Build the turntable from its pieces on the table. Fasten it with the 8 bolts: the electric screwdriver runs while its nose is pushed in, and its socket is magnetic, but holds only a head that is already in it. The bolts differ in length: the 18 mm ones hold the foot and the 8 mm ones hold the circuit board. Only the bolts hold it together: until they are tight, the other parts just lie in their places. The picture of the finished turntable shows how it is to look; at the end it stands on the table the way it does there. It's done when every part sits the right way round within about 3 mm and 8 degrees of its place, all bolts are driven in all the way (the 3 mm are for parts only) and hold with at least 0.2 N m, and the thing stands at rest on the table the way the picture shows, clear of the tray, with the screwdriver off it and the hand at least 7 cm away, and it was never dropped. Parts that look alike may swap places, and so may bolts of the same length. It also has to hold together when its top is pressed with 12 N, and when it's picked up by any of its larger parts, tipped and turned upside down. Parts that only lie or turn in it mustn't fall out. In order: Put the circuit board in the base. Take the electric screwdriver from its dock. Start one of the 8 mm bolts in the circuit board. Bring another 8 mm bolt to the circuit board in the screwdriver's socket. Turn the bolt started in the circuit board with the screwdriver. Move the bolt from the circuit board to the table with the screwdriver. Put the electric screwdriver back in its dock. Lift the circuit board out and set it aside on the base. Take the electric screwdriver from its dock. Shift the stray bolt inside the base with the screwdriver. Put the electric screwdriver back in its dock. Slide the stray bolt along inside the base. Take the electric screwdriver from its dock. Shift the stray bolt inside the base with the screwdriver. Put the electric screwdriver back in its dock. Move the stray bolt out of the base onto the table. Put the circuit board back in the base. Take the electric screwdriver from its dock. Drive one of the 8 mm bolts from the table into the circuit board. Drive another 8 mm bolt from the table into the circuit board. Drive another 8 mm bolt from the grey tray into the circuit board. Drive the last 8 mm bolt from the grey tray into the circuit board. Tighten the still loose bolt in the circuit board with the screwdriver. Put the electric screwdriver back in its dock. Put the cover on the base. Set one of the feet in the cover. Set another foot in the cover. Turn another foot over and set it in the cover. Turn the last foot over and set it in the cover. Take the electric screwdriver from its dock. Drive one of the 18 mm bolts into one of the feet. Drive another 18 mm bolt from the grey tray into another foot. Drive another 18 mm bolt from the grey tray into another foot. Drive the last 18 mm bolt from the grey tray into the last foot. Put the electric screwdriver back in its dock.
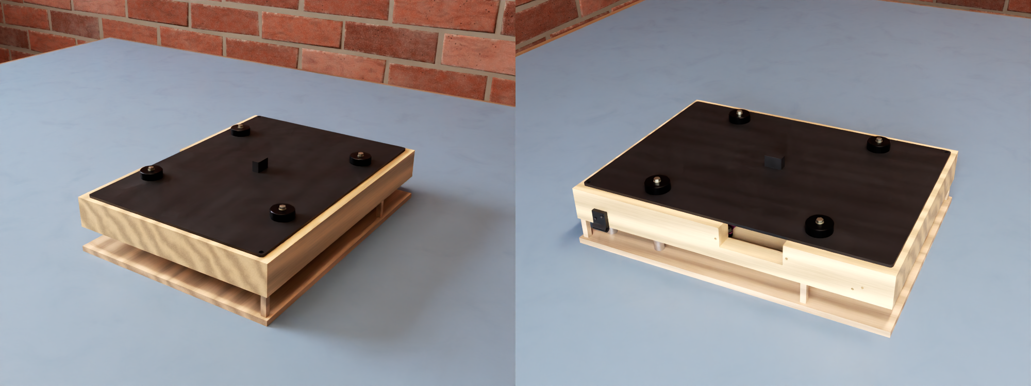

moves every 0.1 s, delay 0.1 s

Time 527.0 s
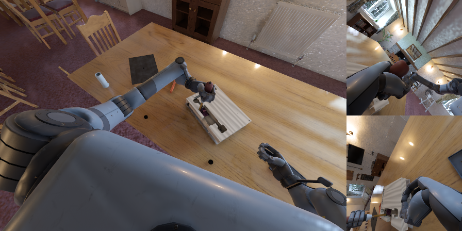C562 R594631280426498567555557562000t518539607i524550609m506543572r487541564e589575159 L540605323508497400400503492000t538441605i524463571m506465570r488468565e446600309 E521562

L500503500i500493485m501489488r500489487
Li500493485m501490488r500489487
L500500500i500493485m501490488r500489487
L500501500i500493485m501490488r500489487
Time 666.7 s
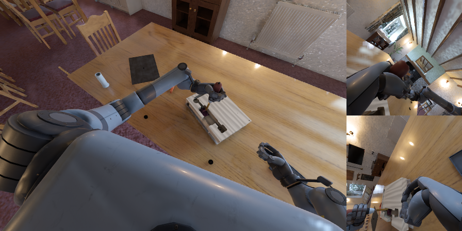C562 R594630281426498567554557562000t518539607i524550609m506543572r487541564e588575159 L553606323534497406406503466000t538441604i524463571m506465570r488468565e443603306 E521562

Li500493484m502490486r500488489
L501500500i500493485m502490486r500488489
Li500493485m502490486r500488490
Li500493485m502490486r500488490
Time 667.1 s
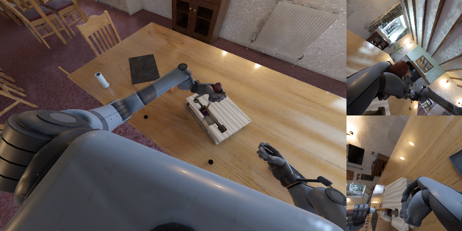C562 R594631281426498567554557562000t518539607i524550609m506543572r487541564e588575159 L553606323534497406406503466000t538441604i524463571m506465570r488468564e443603306 E521562

Li500493484m502490486r500488490
Li500493484m502490486r500488490
Li500493485m502490486r500488490
Li500493485m502490486r500488490
Li500493485m502490486r500488490
Li500493484m502490486r500488490
Li500493484m502490486r500488490
Li500493484m502490486r500488490
Li500493485m502490486r500488490
Li500493485m502490486r500488490
Li500493485m502490486r500488490
Li500493484m502490486r500488490
Li500493484m502490486r500488490
Li500493485m502490486r500488490
Li500493485m502490486r500488490
Li500493485m502490486r500488490
Li500493484m502490486r500488490
Li500493484m502490486r500488490
Li500493484m502490486r500488490
Li500493485m502490486r500488490
Li500493485m502490486r500488489
Li500493485m502490486r500488489
Li500493484m502490486r500488490
Li499493484m502490486r500488490
